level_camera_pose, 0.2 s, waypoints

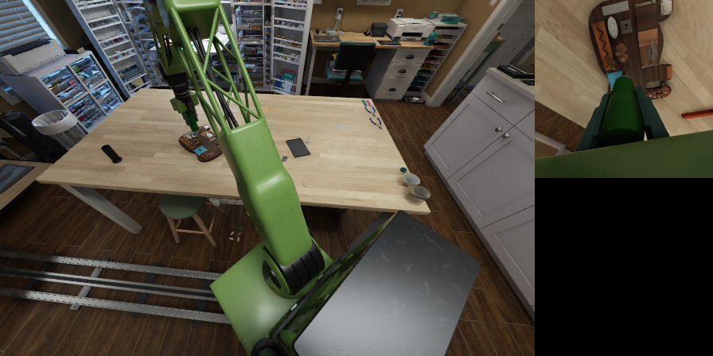R -381 540 797, -2 100 3, 63 -1 78, 37. Base. Camera 710, 0 78 63, 100 0 0
R405635449498600503563499578037 B500500500

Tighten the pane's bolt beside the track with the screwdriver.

R405636449498600502563500578029
